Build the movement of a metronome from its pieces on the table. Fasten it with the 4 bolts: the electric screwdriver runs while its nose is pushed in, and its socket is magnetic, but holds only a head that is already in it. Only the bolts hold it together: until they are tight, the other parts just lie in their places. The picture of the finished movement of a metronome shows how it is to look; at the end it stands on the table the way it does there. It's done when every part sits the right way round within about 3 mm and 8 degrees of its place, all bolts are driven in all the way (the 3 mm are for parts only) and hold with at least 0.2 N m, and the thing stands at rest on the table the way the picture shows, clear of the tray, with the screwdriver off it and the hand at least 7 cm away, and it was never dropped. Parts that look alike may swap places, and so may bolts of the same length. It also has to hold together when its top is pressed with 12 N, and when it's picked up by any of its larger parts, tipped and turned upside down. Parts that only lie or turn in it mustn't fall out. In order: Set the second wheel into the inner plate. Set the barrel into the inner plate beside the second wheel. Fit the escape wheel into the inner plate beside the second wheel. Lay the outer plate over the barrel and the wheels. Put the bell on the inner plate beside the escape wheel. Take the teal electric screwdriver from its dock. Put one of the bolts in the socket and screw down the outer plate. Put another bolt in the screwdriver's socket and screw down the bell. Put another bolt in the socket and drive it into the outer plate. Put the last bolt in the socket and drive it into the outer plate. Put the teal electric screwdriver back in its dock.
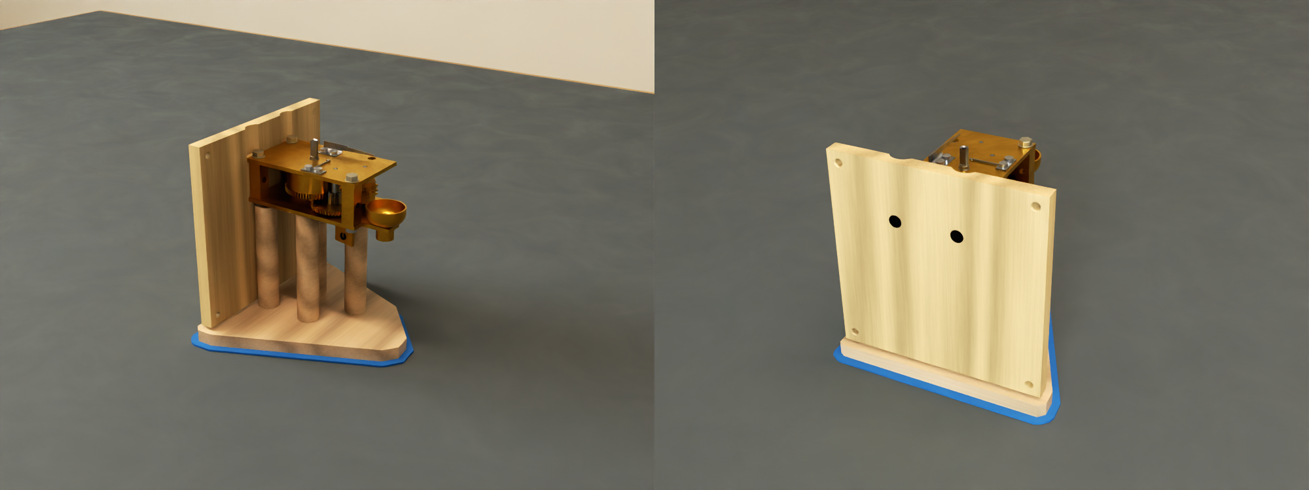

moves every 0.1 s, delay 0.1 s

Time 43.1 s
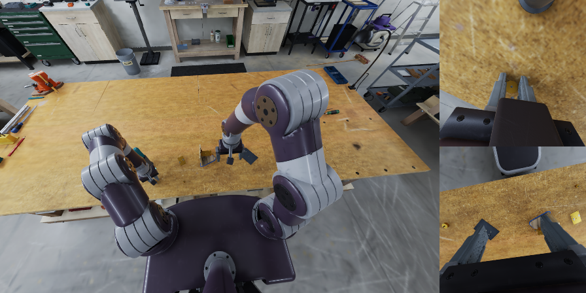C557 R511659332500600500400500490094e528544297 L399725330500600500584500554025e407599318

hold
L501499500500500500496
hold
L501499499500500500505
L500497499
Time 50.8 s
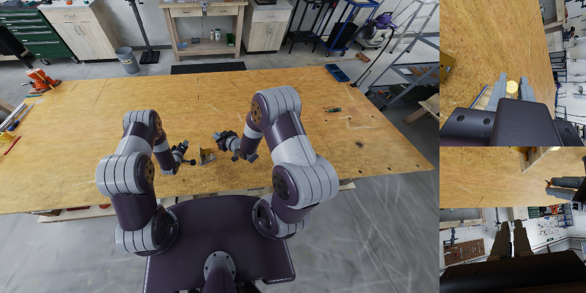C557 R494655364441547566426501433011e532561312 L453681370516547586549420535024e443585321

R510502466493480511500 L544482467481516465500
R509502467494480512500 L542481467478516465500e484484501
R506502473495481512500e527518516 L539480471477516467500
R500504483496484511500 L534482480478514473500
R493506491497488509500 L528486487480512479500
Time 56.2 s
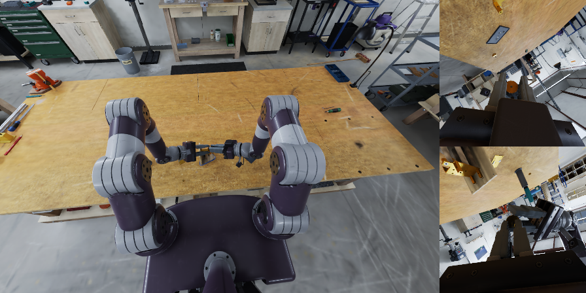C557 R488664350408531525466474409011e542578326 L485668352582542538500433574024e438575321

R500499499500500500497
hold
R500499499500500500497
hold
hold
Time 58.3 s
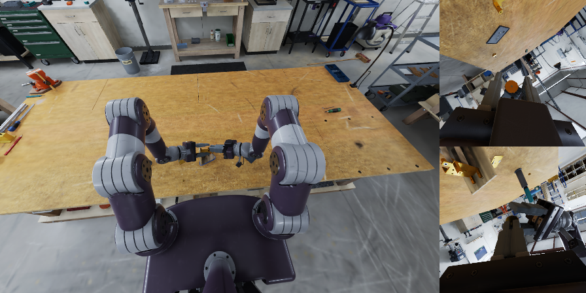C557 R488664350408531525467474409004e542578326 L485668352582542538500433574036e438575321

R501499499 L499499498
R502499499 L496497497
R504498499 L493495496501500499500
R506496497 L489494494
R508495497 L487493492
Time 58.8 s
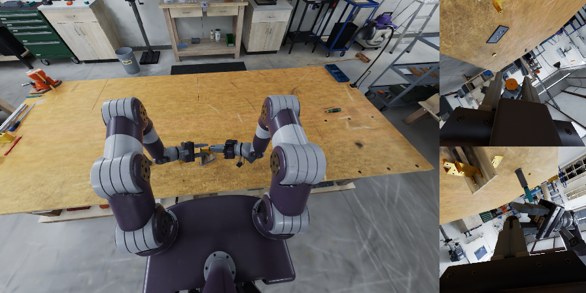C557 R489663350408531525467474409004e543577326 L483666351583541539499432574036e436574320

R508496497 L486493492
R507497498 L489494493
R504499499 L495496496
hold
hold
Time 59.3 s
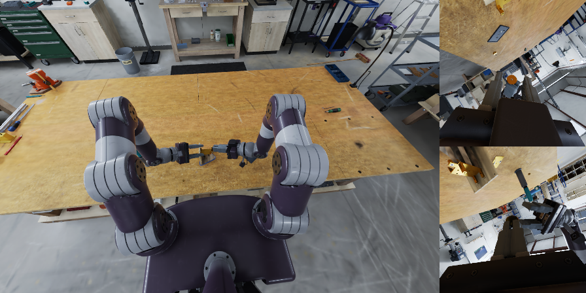C557 R492662350408531525467474409004e546576326 L478664348583541539499432573036e431572318

R500499499
hold
hold
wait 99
L499500499501499501500
L498501498502498503500
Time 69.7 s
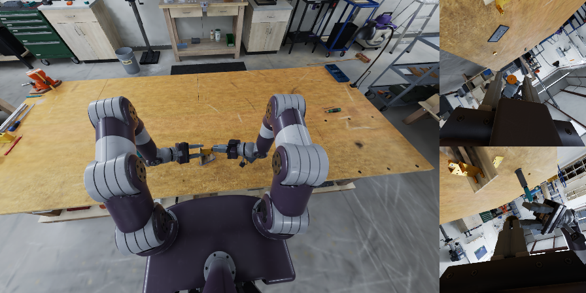C557 R492662349408531525467474409004e546576325 L478664348583541539499432573036e431572318

L498503499504496507500
L499506502507493510496
L501509509510491514500
L503511517513489517496
L504512525515487519500
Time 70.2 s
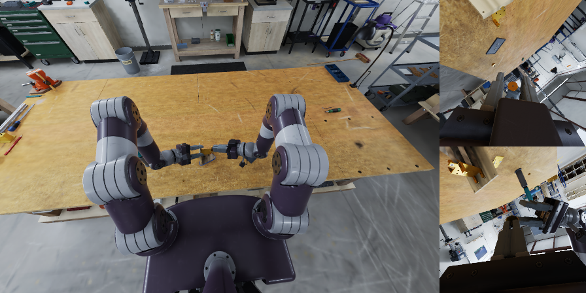C557 R492662349408531525467474409004e546576326 L477667350573547550502425566032e436571317

L504513530516487520496
L504513529516486520500
L504511526516486519496
L503511517512488518500
L501511508507490516496
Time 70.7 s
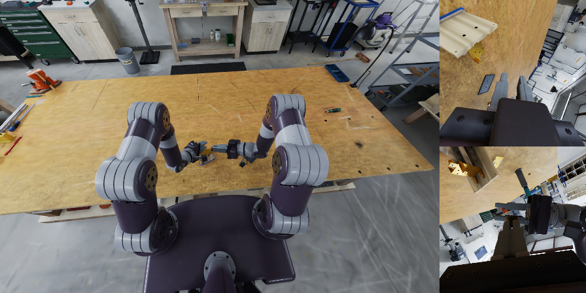C557 R492662349408531525467474409004e546576325 L479674364542549576517413546020e454577319

L499514494497494514500
L497516482488497512496
R500500499501501499500 L495517472480499511500
R500501500502502497500 L493518465475500510500
R498503502505504494500 L492517458472501509500
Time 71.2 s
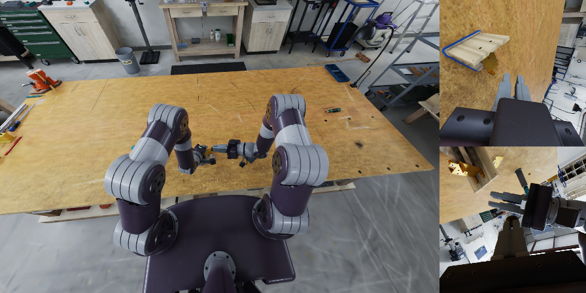C557 R492662349408531525466474409004e545576325 L479682360523564574534424555012e465576316

R496504506508506491500 L491517454471501508500
R494506511512510487500 L491516455471501508500
R493508514514512484500 L492515459471501509500
R492510518516513483500 L495514466473502507500
R491510522517514483500 L499514474476502505500
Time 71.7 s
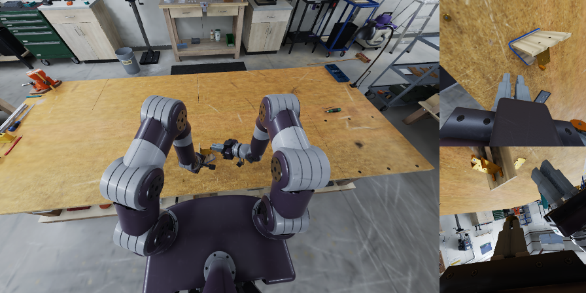C557 R490665354419541542452496412004e538573322 L474691339510594534544465583012e466567313

R490509521517514483500 L500514484484502500500
R491509517516514483500 L502514489491502494500
R494509511512512483500 L504511492499502489500
R497510505507510484500 L506508495505502486500
R498512500498506484500 L505505497507501487500
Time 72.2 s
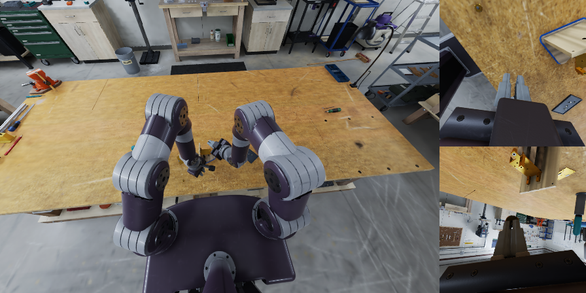C557 R486671364445546570439535429004e521576316 L475698330515598510547484587012e465571319

R498513498489503484500 L503502498505500491500
R496514498481501484500 L501500500503500495500
R494515499476500485500
R493515501474499485500
R494514502474499485500
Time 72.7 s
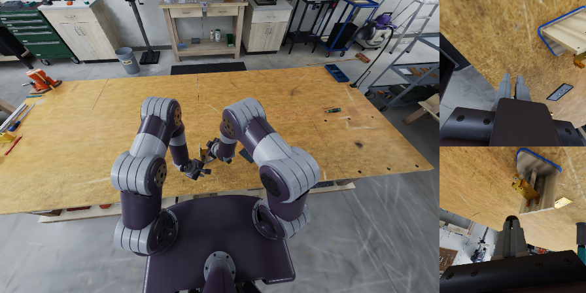C557 R484679365465572560446536424004e514570313 L476699330528595517545472585012e460575322

R495512501475499485500
R495511500475499484500
R494511501476499485500
R494511502478499485500
R495512502483499488500
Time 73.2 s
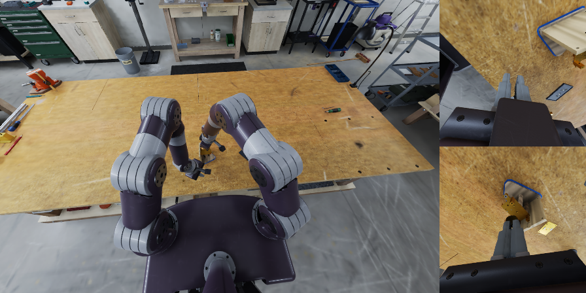C557 R481686367488597520454512412004e509573320 L476699330528594517545472585012e460575322

R497514501488500490500
R499515499494500494500
R500514498498500497500
R500510499
R501507499500500500500
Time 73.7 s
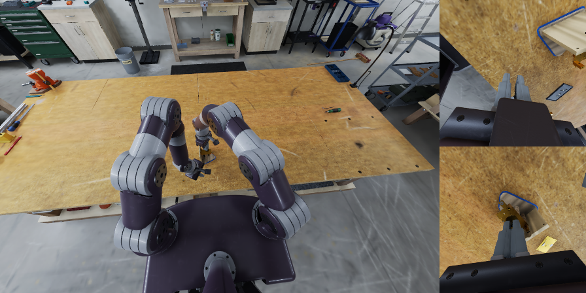C557 R479693367503600501455502411004e504586326 L476699330528594517545472585012e460575322

R501503500
hold
hold
hold
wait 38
R501500500500500499500
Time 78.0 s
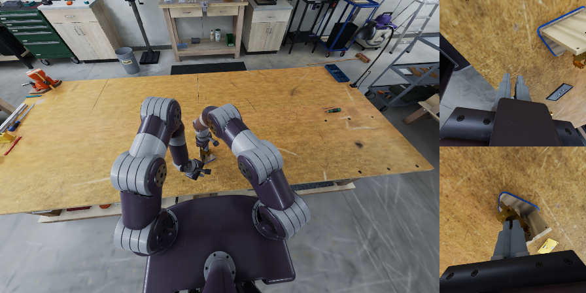C557 R479695368503600501455502411004e504587326 L476699330528594517545472585012e460575322

R501501502
R501502502
R501503500
R500503499
R500503499
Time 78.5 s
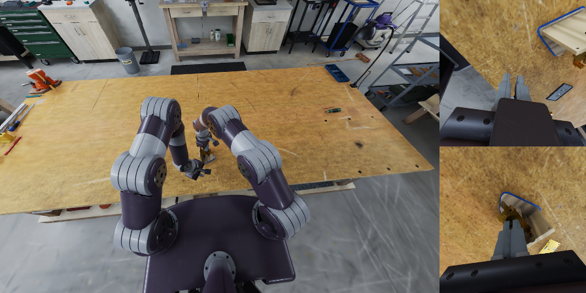C557 R480696368504600500455502411004e503589327 L476699330528594517545472585012e460575322

R501503499
R501504499
R500505499
R500504499
R501502499
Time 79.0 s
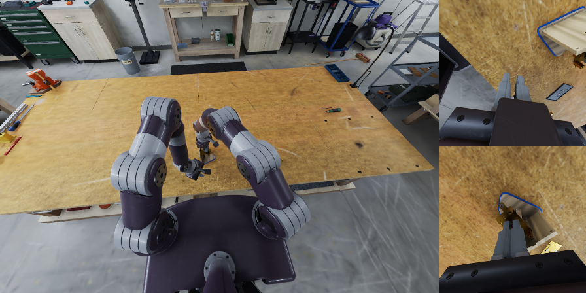C557 R480699368504600500455502411004e503591327 L476699330528594517545472585012e460575322

R502501498
R502501498
hold
R501501499
hold
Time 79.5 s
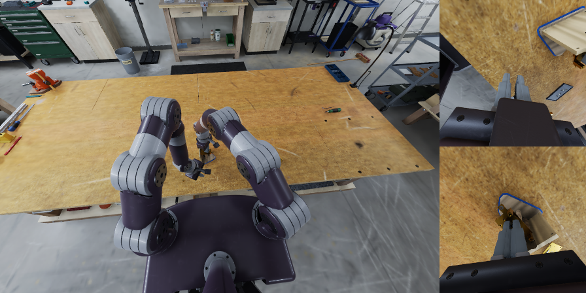C557 R480700368504600501455502411004e503591328 L476699330528594517545472585012e460575322

R500501500
R500501500
hold
R501499499
hold
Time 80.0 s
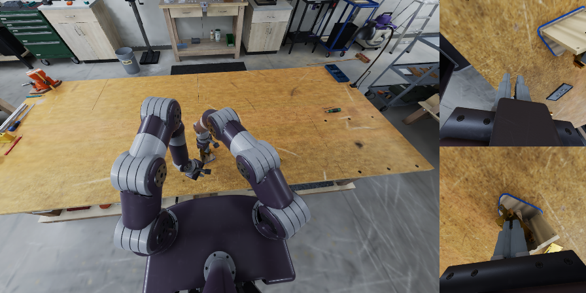C557 R480700368504600500455502411004e503592328 L476699330528594517545472585012e460575322

hold
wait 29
R500499499500500500514
R500499499500500500507
hold
hold
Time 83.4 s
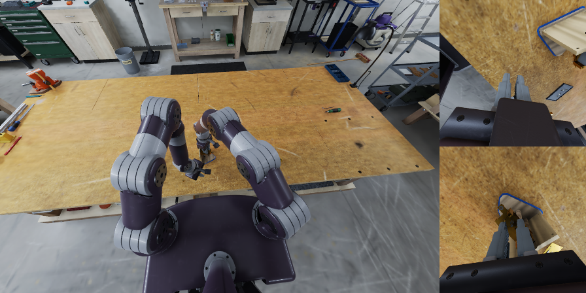C557 R480700368504600500455502411016e503592328 L476699330528594517545472585012e460575322

R501499499
R501498499
R501496499
R501493499
R500489500
R496487502
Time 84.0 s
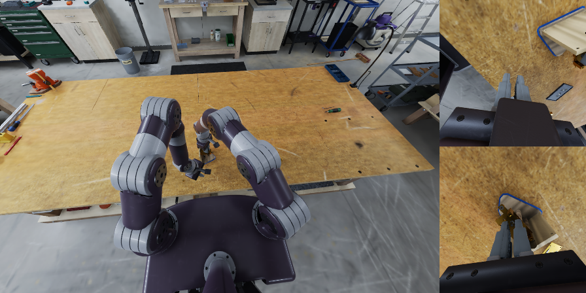C557 R480699368504600500455502411011e503591327 L476699330528594517545472585012e460575322

R493487503
R494491502
hold
hold
hold
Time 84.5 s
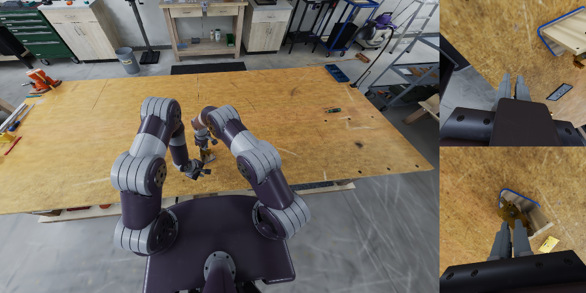C557 R478694369504600500455502411011e503589327 L476699330528594517545472585012e460575322

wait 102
R500498499
R500496499
R501493499
R503488499500501500500
R507485499500502500500
R518486499500505500500
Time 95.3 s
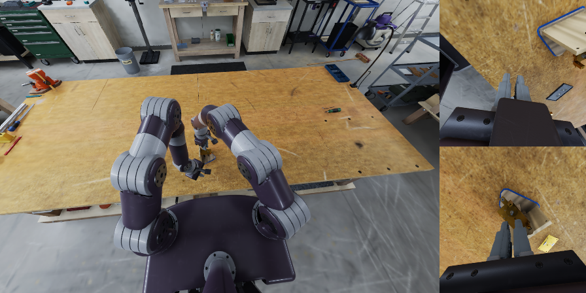C557 R478692369504600500455502411011e503587326 L476699330528594517545472585012e460575322

R530491499500508500503
R541498498500512500500
R549505497500515500500
R553508495500517500500
R555509494500518500500
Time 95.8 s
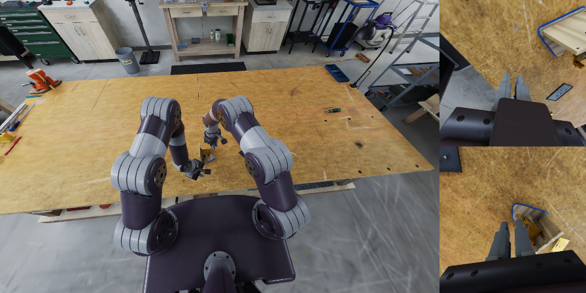C557 R494689369503600500440502420014e513580327 L476699330528594517545472585012e460575322

R555508496500519500500
R556508498500520500500
R555508498500520500500
R554509496500520500500
R553508496500521500500
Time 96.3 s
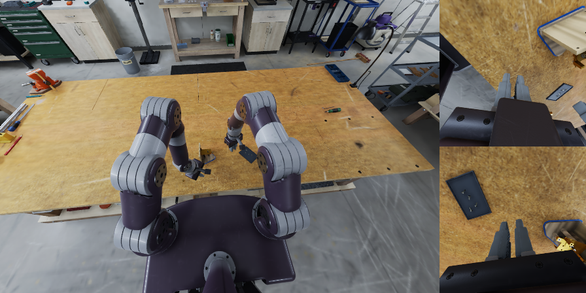C557 R523694367502600499417501444014e529578330 L476699330528594517545472585012e460575322

R552507498501521499500
R553507498500521499500
R554507497500521500500
R556508496500522500500
R555508496501521499500
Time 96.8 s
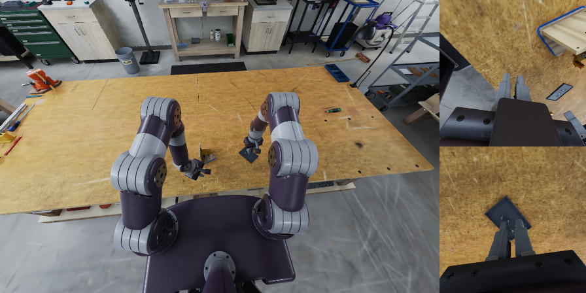C557 R550698365500600498402500479014e548580332 L476699330528594517545472585012e460575322

R555507497501521499500
R554506498500521499500
R553507497500521500500
R552507496500520500500
R549509496501518499500
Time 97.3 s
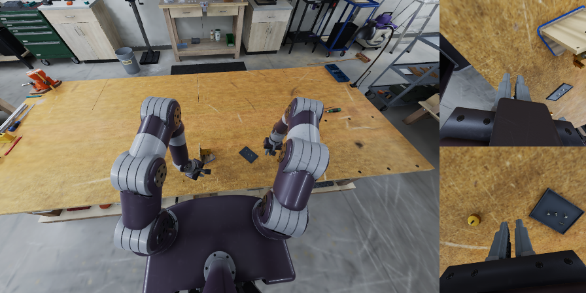C557 R578703363499600499401499517014e566585331 L476699330528594517545472585012e460575322

R544510495501516499500
R535512496500513499500
R525511498500508499500
R513509499500504499500
R505505500
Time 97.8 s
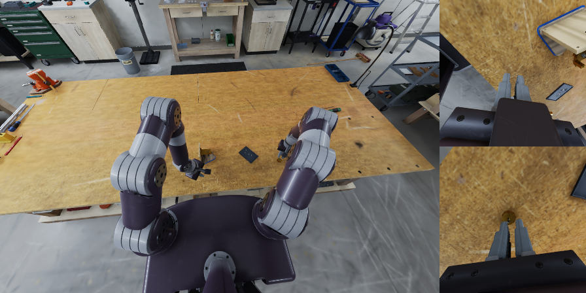C557 R598709361499600499409499541014e579593328 L476699330528595517545472585012e459575322

hold
hold
hold
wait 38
R499500499
R498503496
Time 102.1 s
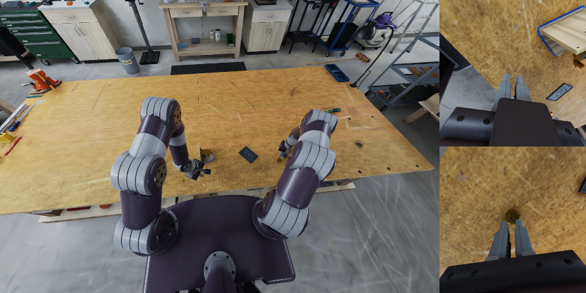C557 R600710361499600499409500542014e580595328 L476699330528595517545472585012e459575322

R497507494499500500500
R498509495
R499509497
R499506499
R499503499
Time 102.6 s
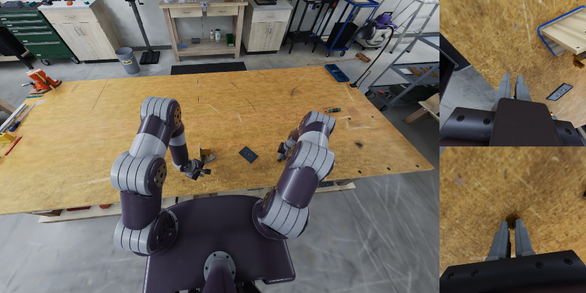C557 R599714360499600498409500542014e581598329 L476699330528595517545472585012e459575322

hold
hold
R500498499500500500486
hold
hold
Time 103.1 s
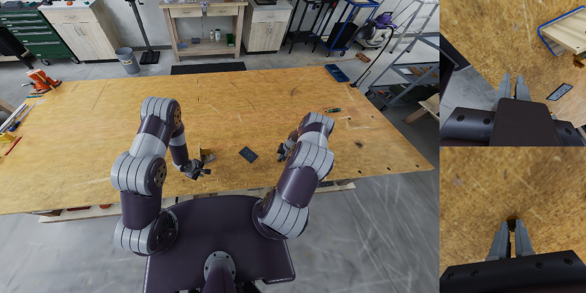C557 R599715360499600498409500542012e581599329 L476699330528595517545472585012e459575322

hold
hold
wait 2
R499497500
R498494500
R499490500
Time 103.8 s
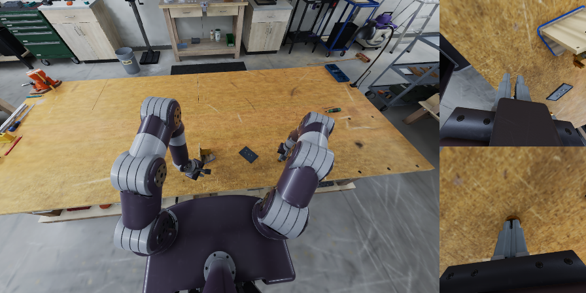C557 R599715360499600498409500542003e581598329 L476699330528595517545472585012e459575322

R499487499
R500486498
R500486498
R500491499
hold
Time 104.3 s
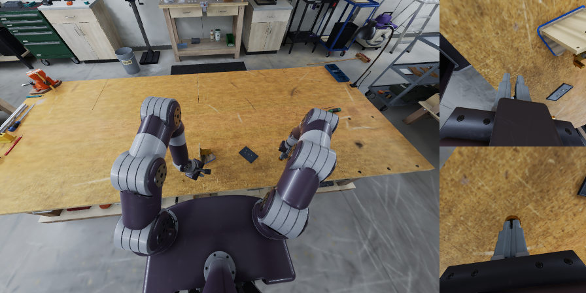C557 R599709360499600498409500542003e580593328 L476699330528595517545472585012e459575322

hold
hold
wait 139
L499498499
L499496499
L498495500
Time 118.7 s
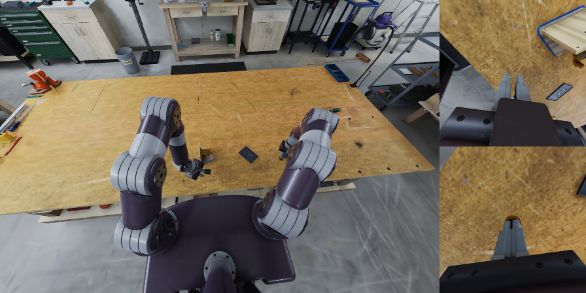C557 R599709360499600498409500542003e580593328 L476699330528595517545472585012e459575322

L498496503
L497501509
L496510517
L495519522
L495524525
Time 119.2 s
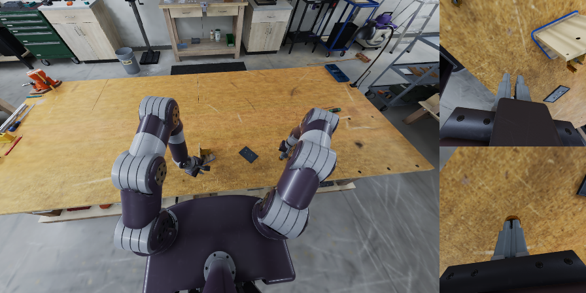C557 R599709360499600498409500542003e580593328 L475701335528595516545472585012e458576323

L496524523
L498517516
L499509508
hold
L499500500
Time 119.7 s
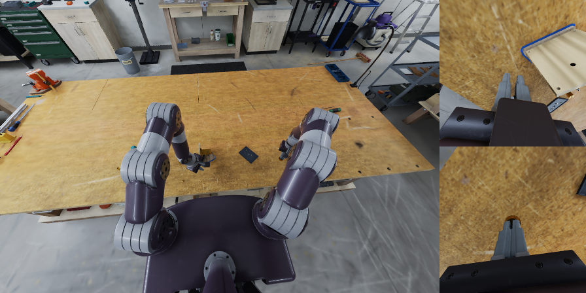C557 R599709360499600498409500542003e580593328 L474710344528595516545472585012e456586329

hold
hold
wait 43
R499498499
R497496499500498500500 L497499499501502500500
R494494499500496500500 L494499499502505500500
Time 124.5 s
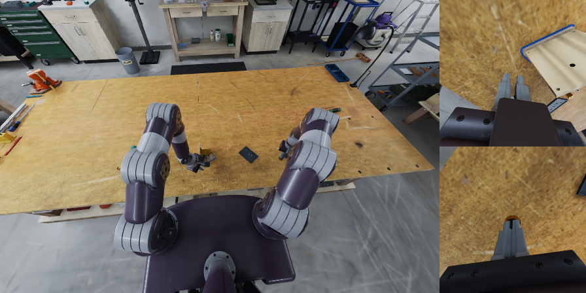C557 R599708360499600498409500542003e580593328 L474710344528595517545472585012e456586329

R486490499500491500500 L487499498505510499500
R477486499500486500500 L480499498507515499500
R465481500500479500500 L476498497509517499500
R456477502500474501500 L476498497510517499500
R451476503501470501500 L480498497509514499500
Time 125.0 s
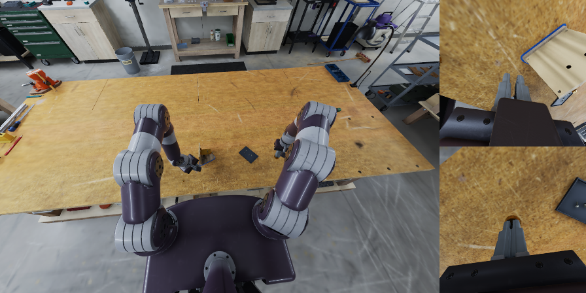C557 R588702360500600498402500518003e574586328 L465709343534592520562462569012e447587329

R451478504501469501500 L486500498506509500500
R450480504500468501500 L493500499503505500500
R449482502500467501500
R446486501500466501500
R443491501500466501500
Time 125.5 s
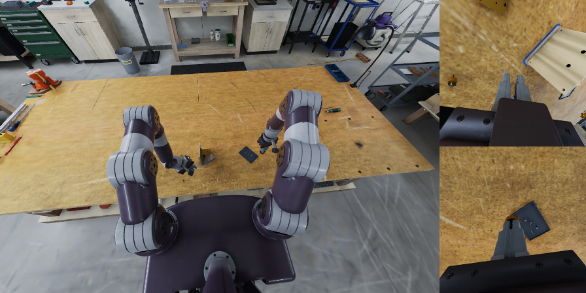C557 R562692363500600499408500462003e557575328 L461710343537590523569457558012e439588328

R444493501500467501500
R447492501500466502500
R447492501500466502500
R446493502500466502500
R445495503501466501500
